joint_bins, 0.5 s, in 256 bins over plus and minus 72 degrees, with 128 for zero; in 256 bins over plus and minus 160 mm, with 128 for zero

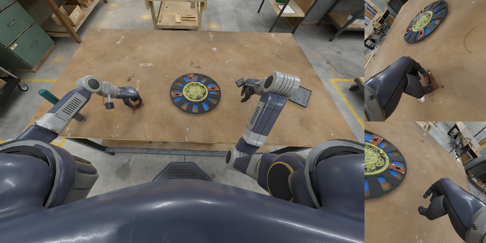R joints 13 21 4 114 3 -98 -6, 471 -300 863, 0 0 -100, 98 -18 0, 14, tips 15 27 124, 15 67 125, 6 44 74, -10 40 66, -22 39 59. L joints 71 63 -92 87 90 -60 -49, 482 261 778, 1 0 -100, -53 85 0, 14, tips 15 -26 124, 15 -67 126, 7 -44 75, -10 -40 66, -21 -39 59. Torso joints 510. Base. Head 0 64. Camera 95 1 1350, 44 0 -90, 0 -100 0

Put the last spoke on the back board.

128 128 128 128 128 128 128 36 128 128 128 128 128 128 128 128 128 128 128 128 128 128 128 128 128 128 128 128 128 128 7 128 123 128 128 135 128 128 128 128 128 128 128 128 128 128 128 128 128 128 128 128
